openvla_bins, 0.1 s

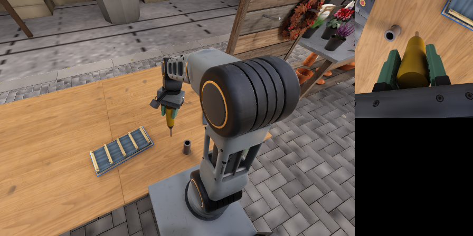R -33 -22 611, -10 78 62, -93 -29 22, 36. Base. Camera 774, 0 -61 -79

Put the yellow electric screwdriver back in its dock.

143 129 119 128 128 128 70 128 128 128
